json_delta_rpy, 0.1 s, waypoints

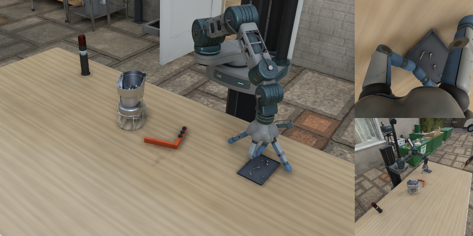R 449 333 10, 0 0 -100, 100 -6 0, 0, tips 0 -9 127, 120 0 142, 0 9 127, -121 0 141. Base. Camera 1530 742 888, -68 -49 -54, -60 80 3

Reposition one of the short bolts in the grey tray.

{"arm": {"position": {"x": -0.5, "y": 0.6, "z": -6.6}, "rotation": {"roll": -0.1, "pitch": 0.0, "yaw": 1.3}, "thumb": {"thumb_x": 0.0, "thumb_y": -0.1, "thumb_z": -0.8}, "index": {"index_x": 0.3, "index_y": 0.0, "index_z": 0.0}, "middle": {"middle_x": 0.0, "middle_y": -1.1, "middle_z": -0.8}, "ring": {"ring_x": 1.0, "ring_y": 0.0, "ring_z": 0.5}}}
